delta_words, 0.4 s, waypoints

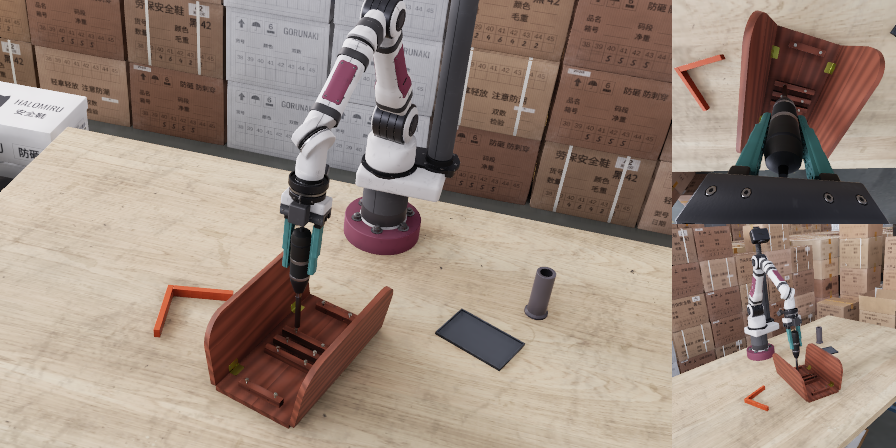R 4 1000 1242, -5 99 -12, 93 0 -38, 37. Camera 1195, 4 59 81, 100 -7 0

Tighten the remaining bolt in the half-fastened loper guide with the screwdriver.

R left 1 down 1 tipaway 0 close 10
